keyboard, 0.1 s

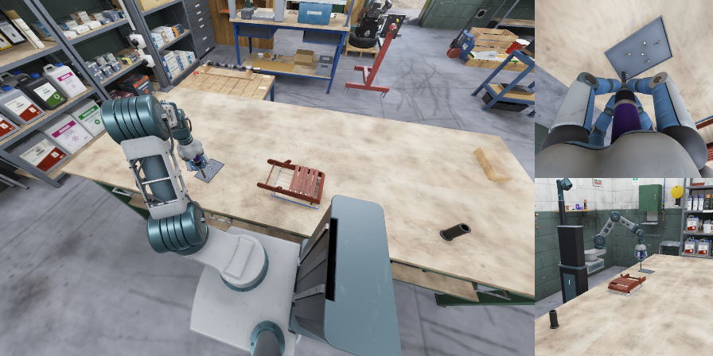R -331 660 558, 1 100 3, 98 -1 -21, 20, tips 0 -19 155, 20 0 156, 0 19 156, -20 0 154. Base. Head -75 54. Camera 778, 0 81 59, 100 0 0

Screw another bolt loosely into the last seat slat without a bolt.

> f2 x14 index 1 0 0
